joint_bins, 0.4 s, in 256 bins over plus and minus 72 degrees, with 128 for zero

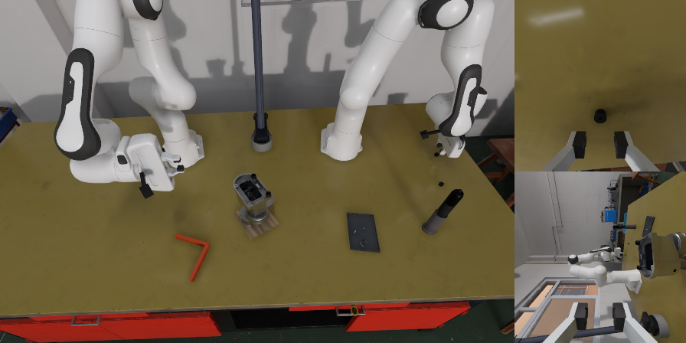R joints -17 -9 1 152 78 100 -54, 429 -240 334, 0 100 0, 0 0 -100, 27. L joints -68 16 -10 153 15 11 -11, 124 760 46, 0 0 -100, -99 16 0, 30. Camera 969 -6 884, -67 -2 -74, 2 100 -4

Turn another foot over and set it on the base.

128 128 128 128 128 128 128 85 125 133 132 127 131 124 125 97
